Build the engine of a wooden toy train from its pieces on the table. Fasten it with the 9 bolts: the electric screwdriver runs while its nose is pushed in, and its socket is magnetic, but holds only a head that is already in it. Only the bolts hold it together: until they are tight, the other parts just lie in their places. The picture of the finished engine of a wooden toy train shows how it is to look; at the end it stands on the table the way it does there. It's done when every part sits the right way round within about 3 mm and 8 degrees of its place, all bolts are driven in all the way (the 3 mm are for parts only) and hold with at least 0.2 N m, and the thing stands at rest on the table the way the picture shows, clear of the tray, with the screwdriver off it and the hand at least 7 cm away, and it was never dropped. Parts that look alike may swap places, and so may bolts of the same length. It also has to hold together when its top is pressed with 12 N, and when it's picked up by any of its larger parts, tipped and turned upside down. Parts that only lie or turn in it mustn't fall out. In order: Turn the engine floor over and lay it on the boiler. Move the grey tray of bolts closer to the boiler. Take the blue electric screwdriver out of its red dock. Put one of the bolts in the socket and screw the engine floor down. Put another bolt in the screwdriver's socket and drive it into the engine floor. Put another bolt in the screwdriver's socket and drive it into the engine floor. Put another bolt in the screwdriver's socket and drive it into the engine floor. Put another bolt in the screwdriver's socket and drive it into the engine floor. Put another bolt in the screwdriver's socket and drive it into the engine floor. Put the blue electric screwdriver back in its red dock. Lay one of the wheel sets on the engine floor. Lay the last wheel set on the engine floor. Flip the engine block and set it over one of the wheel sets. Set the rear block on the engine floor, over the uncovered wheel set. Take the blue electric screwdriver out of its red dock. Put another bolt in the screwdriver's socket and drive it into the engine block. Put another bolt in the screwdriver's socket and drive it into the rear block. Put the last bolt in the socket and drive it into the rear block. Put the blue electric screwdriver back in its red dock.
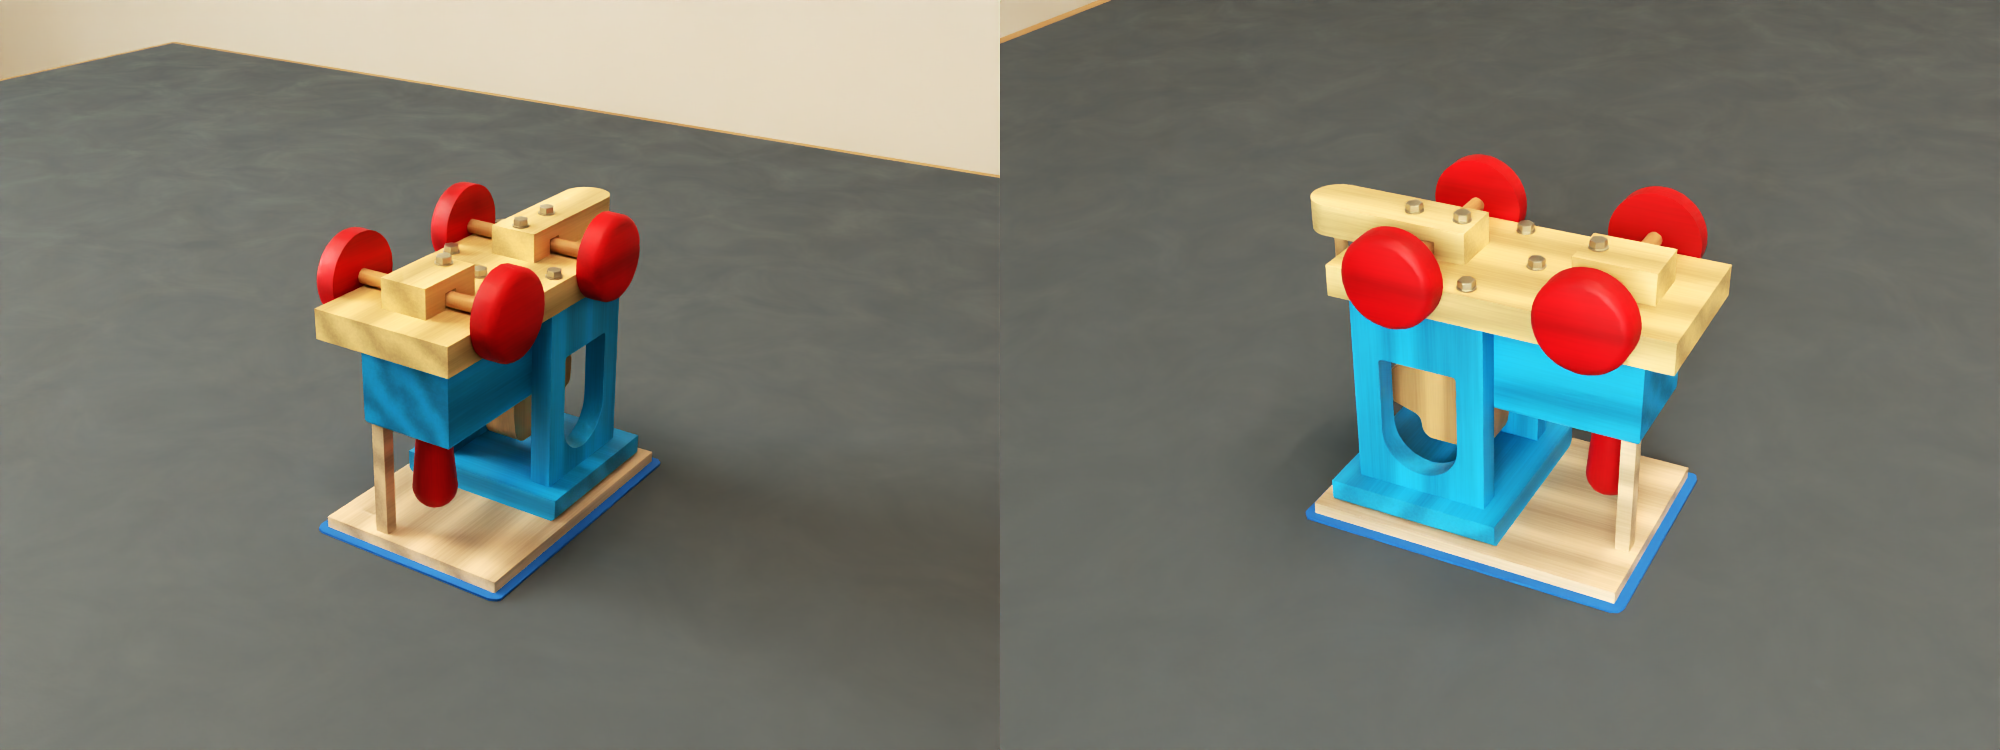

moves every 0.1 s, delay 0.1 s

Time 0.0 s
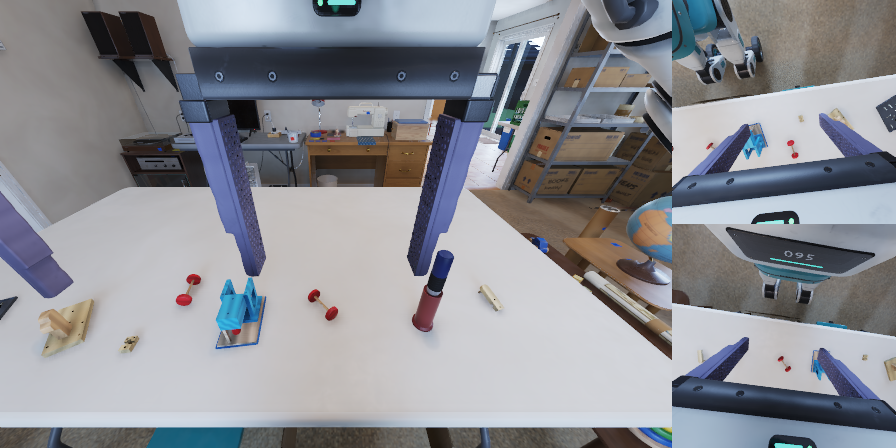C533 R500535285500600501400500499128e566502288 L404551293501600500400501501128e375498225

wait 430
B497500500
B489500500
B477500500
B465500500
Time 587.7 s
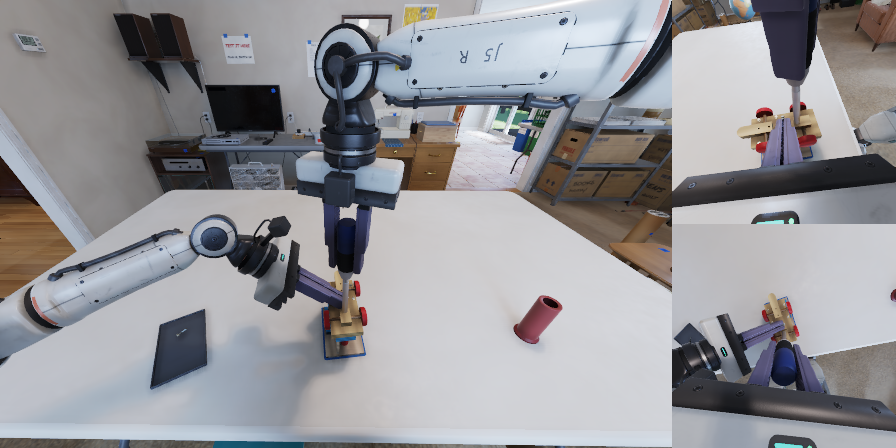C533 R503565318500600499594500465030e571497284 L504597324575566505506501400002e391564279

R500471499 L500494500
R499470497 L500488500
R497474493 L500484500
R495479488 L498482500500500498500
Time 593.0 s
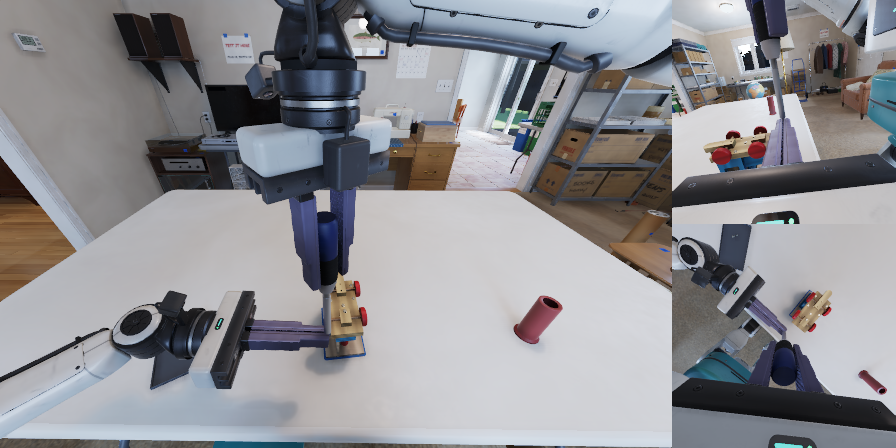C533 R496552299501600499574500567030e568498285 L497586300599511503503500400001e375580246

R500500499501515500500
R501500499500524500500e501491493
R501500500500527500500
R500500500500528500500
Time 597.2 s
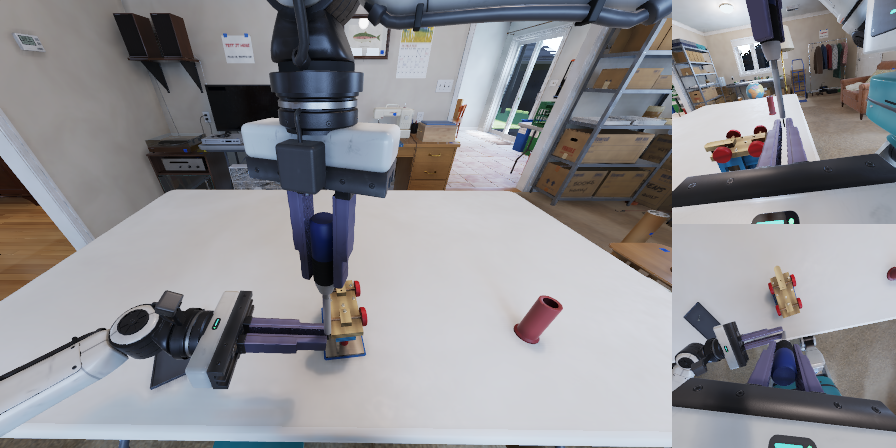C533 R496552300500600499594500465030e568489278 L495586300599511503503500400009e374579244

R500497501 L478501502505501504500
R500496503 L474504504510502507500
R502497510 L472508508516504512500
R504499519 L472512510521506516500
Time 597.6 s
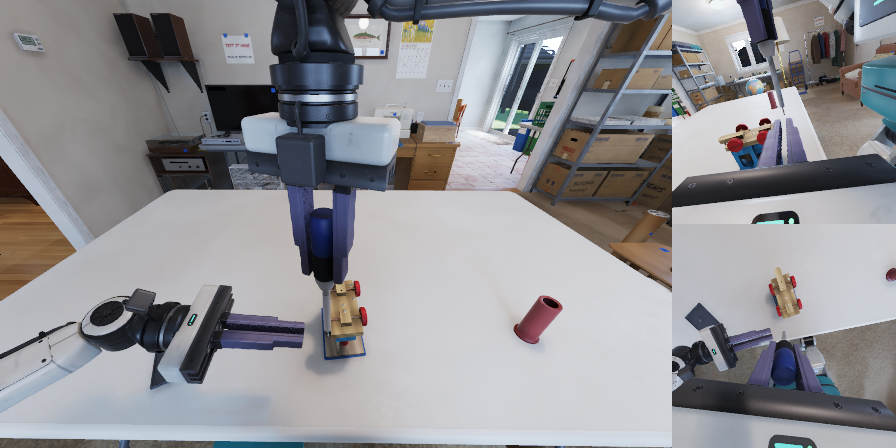C533 R496551302500600499594500465030e567489278 L484588301598522502499516401009e370573242

R506500527 L471514512524508519500
R507501533 L470515512525510520500
R508500537e494507507 L470515512525512520500
R508501538 L470514512523513520500
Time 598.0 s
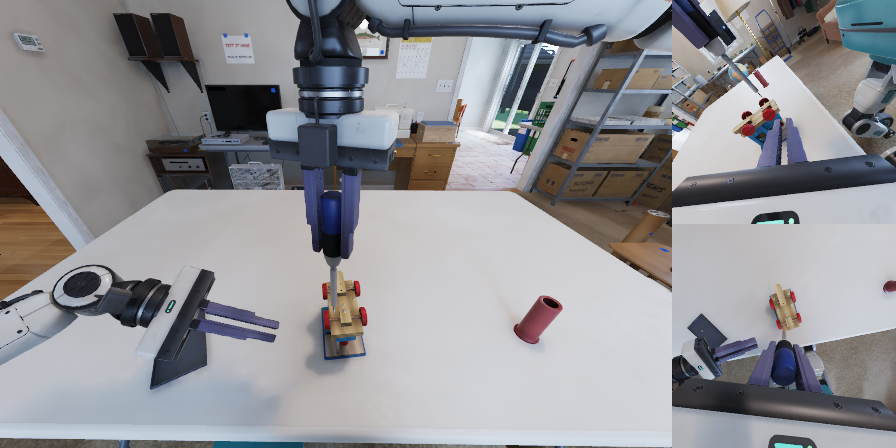C533 R499552315500600498594500465030e565493282 L471594307588548502476548415009e369567244

R507502535 L469514512522515520500
R507504531 L469515513521517520500
R505507524 L469515512520519520500
R503510515 L468514511519520520500
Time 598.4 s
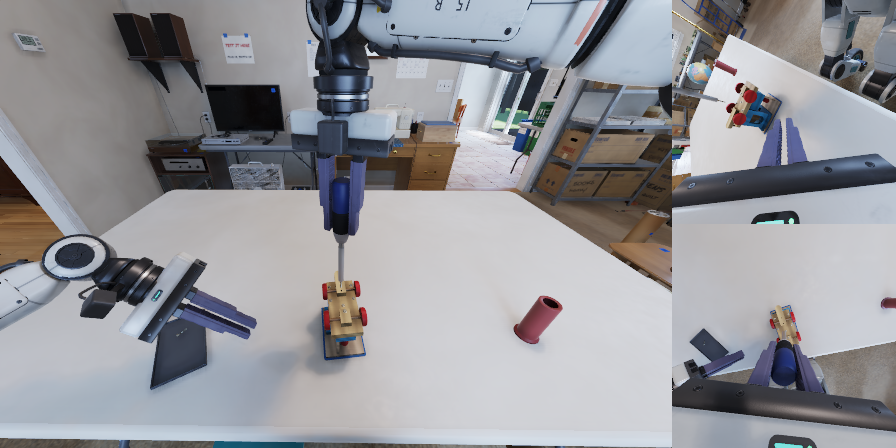C533 R502554329500600498594500465030e562497285 L457601312570571501441559444009e370565249

R501512507 L467513512517521520500
R499511502 L468514512515523520500
R499507500 L468514512513524520500
R499504500 L468512512512525519500
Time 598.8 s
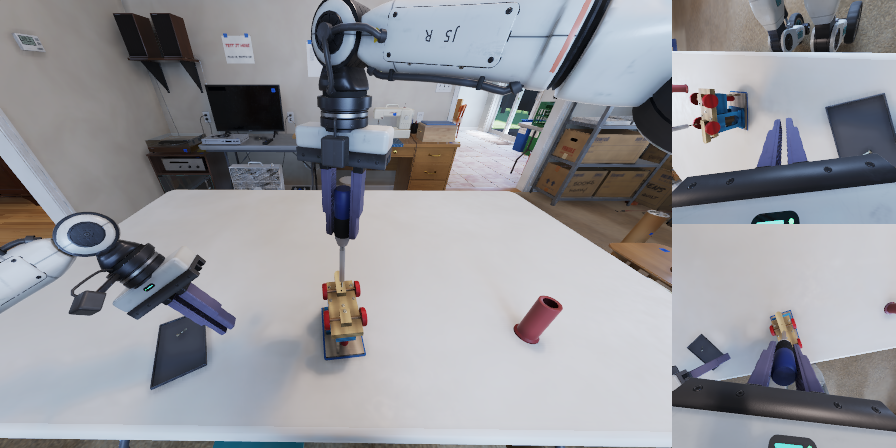C533 R502559331500600499594500465030e562499287 L443607317546589500413546483009e372564255

L467511512510525519500e506494515
L466512512508526520500
L466512512507526520500
L468511512505525518500
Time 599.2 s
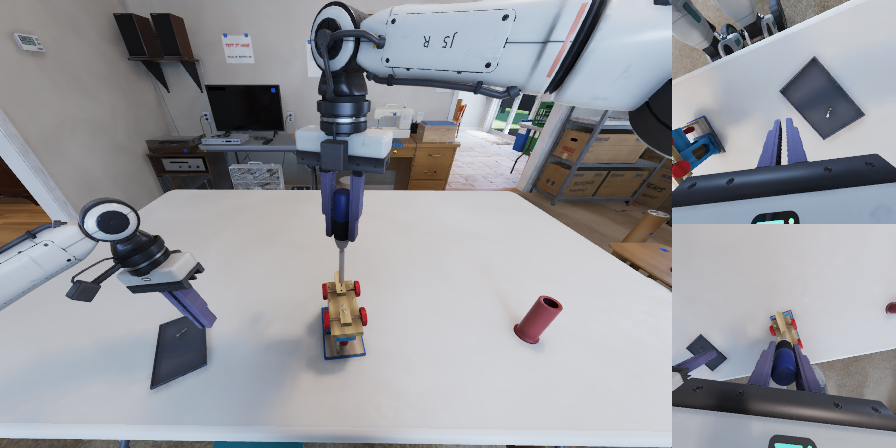C533 R502559331500600499594500465030e562500287 L428612323519598500405519525009e375562262

L469510512503521515500
L470509512501516512500
L476507509501510507500
L484504506501504503500
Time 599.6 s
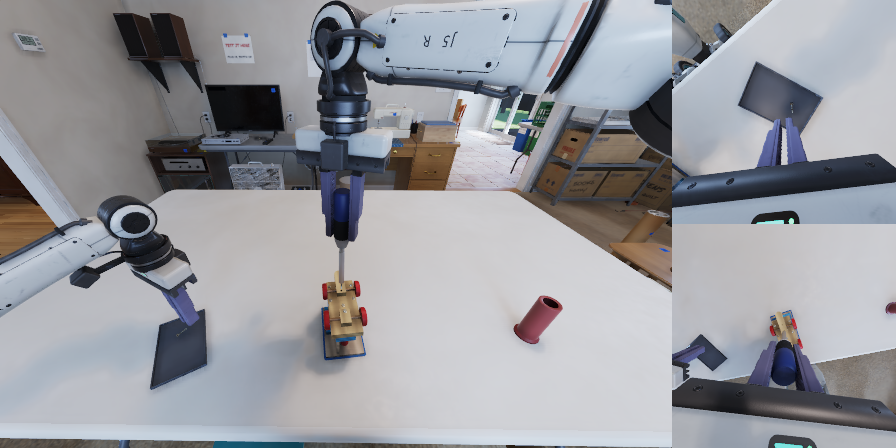C533 R502559331500600499594500465030e562500287 L415616328502600500412502548009e377562264

R500499499 L491503502
L497502501
L500501500500500500500
hold
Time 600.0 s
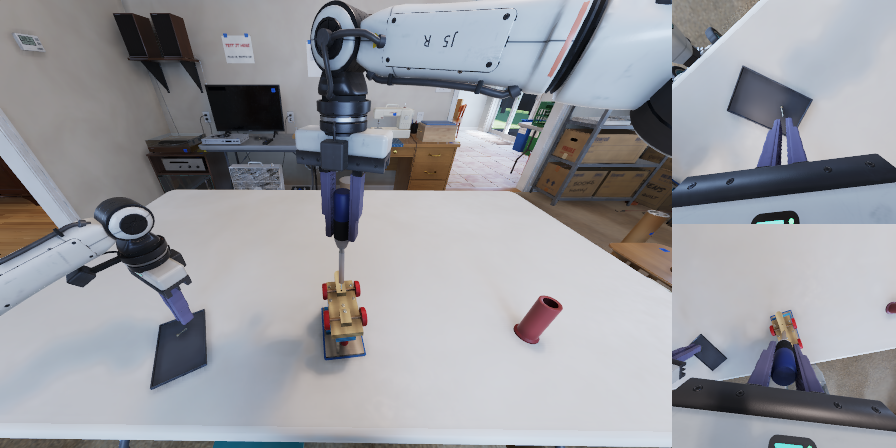C533 R502559331500600499594500465030e562500287 L413617328501600500413501549009e377562264

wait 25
L499501500
R500500500 L499502498
R500501500 L498505496
R500502500 L496508494
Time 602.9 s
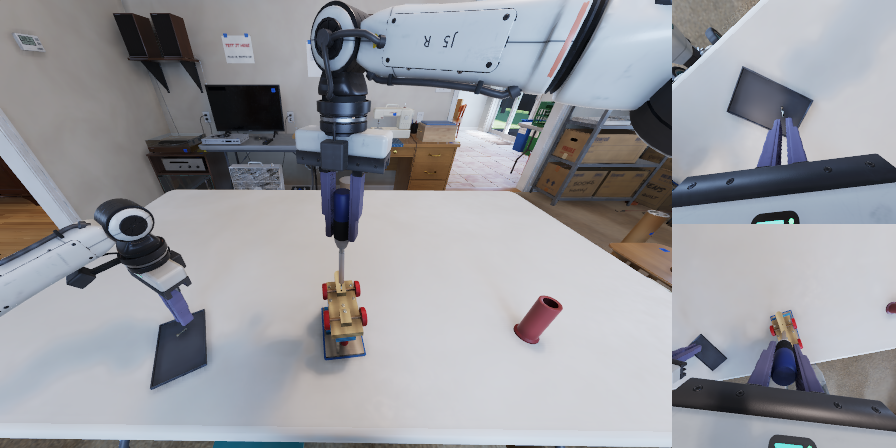C533 R502559331500600499594500465030e562500287 L413618328501600500413501549009e376562263

R500503500 L496510494
R500504499 L498510496
R500504499 L499509498
R500503500 L499508499
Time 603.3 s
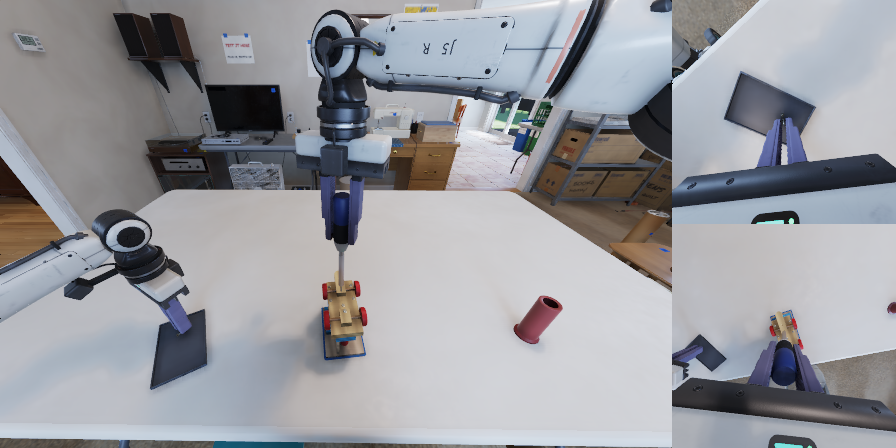C533 R502561331500600499594500465030e563500287 L411622326501600500413501549009e375563261

R500502500 L500506500
R500501500 L500504500
L500502500
R500500500 L500501500
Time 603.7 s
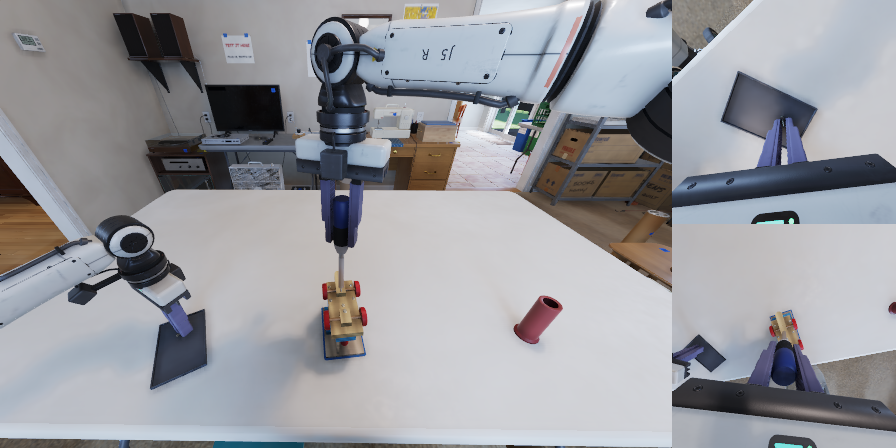C533 R502562331500600499594500465030e563501287 L411624326501600500413501549009e375563260

L500501500500500500491
hold
hold
hold
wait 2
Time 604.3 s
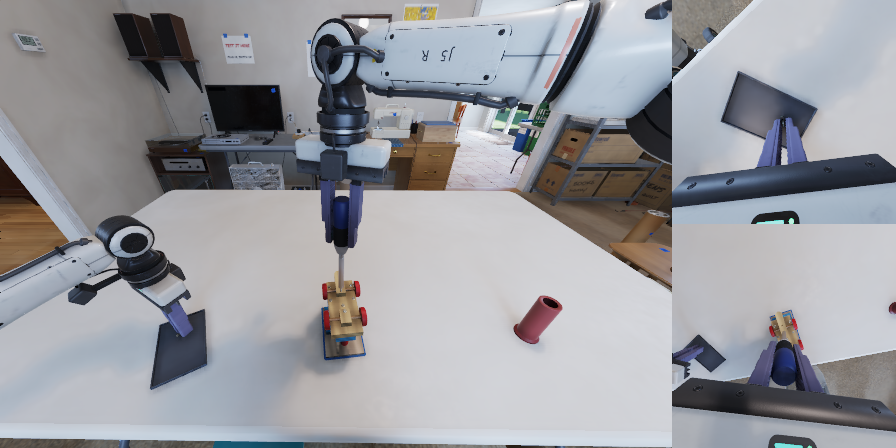C533 R502562331500600499594500465030e563501287 L411624326501600500413501549001e375563260

hold
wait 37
R500500500
R500504500
R500508500
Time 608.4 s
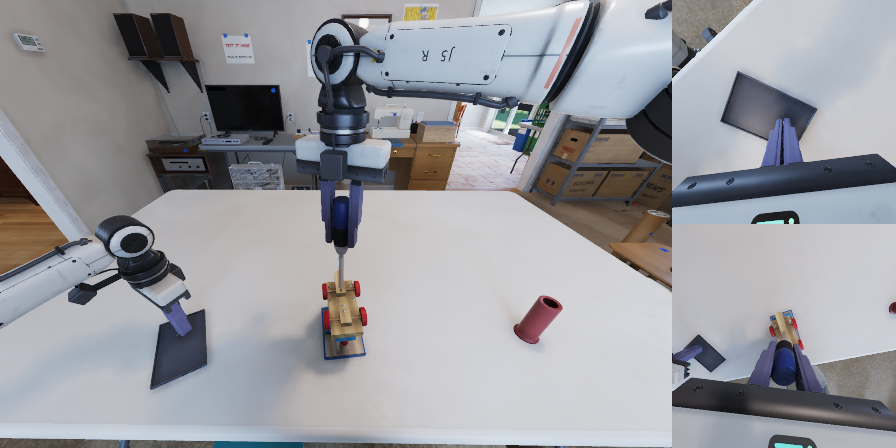C533 R502563331500600499594500465030e563501288 L411624326501600500413501549002e375563260

R500510500
R500511500
R501510500
hold
